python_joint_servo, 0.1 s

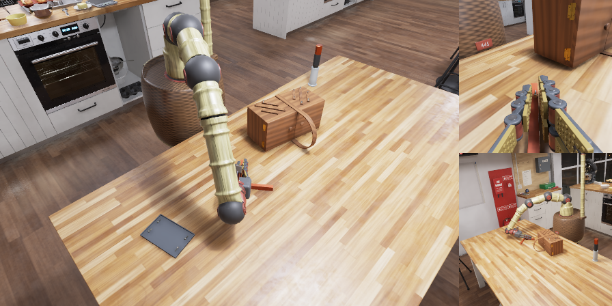R joints 26 74 17 50 25 109 16, 520 -118 795, -61 75 -27, 78 63 0, 10. Torso joints 225. Base. Camera 1090 -685 1587, -55 49 -67, 68 73 -2
arm.servo_j([0.461, 1.288, 0.303, 0.876, 0.437, 1.903, 0.277])
arm.gripper.move(0.010)
torso.move(0.225)
base.move(0.000, 0.000, 0.000)

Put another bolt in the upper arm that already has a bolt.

arm.servo_j([0.460, 1.294, 0.303, 0.873, 0.437, 1.901, 0.277])
